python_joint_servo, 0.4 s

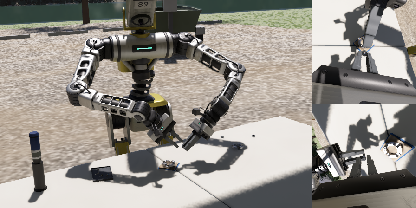R joints 59 26 -78 80 -82 49 37, 476 25 859, 0 70 -71, 0 -71 -70, 18. L joints 60 37 -85 79 -67 47 -69, 475 61 834, 0 -71 -71, -100 1 0, 15. Torso joints 442. Base. Camera 1839 -477 1435, -92 28 -27, 30 95 -3
right.servo_j([1.026, 0.457, -1.370, 1.390, -1.440, 0.862, 0.654])
right.gripper.move(0.018)
left.servo_j([1.055, 0.647, -1.489, 1.384, -1.177, 0.821, -1.204])
left.gripper.move(0.015)
torso.move(0.442)
base.move(0.000, 0.000, 0.000)

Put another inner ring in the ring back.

right.servo_j([1.011, 0.421, -1.378, 1.349, -1.448, 0.845, 0.641])
left.gripper.move(0.008)
